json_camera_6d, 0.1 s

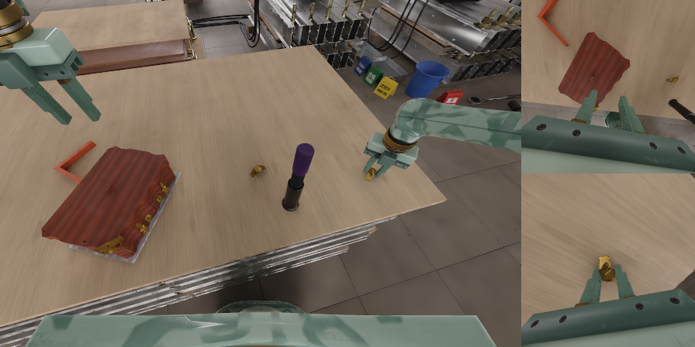R 342 -9 617, -1 55 83, 86 43 -28, 25. L -319 -104 354, 0 56 83, 98 -15 9, 39. Base. Head 0 56. Camera 527, 0 -56 -83
{"right": {"position": [0.342, -0.009, 0.617], "rotation": [0.511, -0.715, 0.478, 0.860, 0.429, -0.278], "gripper": 0.025}, "left": {"position": [-0.319, -0.104, 0.354], "rotation": [-0.174, -0.815, 0.553, 0.985, -0.146, 0.095], "gripper": 0.039}, "base": [0.000, 0.000, 0.000], "head": [0.001, 0.978]}

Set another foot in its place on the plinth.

{"right": {"position": [0.342, -0.011, 0.614], "rotation": [0.511, -0.716, 0.476, 0.860, 0.429, -0.278], "gripper": 0.019}, "left": {"position": [-0.317, -0.104, 0.354], "rotation": [-0.161, -0.818, 0.552, 0.987, -0.138, 0.083], "gripper": 0.039}, "base": [0.000, 0.000, -0.001], "head": [0.003, 0.976]}
